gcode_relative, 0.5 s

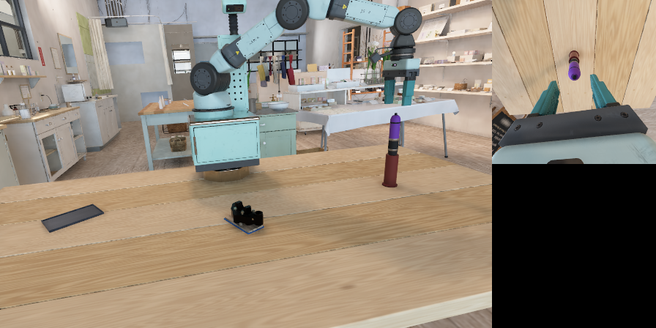R 321 518 283, 0 0 -100, -99 -12 0, 60. Camera 1149 -133 392, -94 18 -29, 20 98 -6

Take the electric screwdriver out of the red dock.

G91 G1 X-1.1 Y0.2 Z-13.7 A0.2 B-0.2 C0.0 S60.4
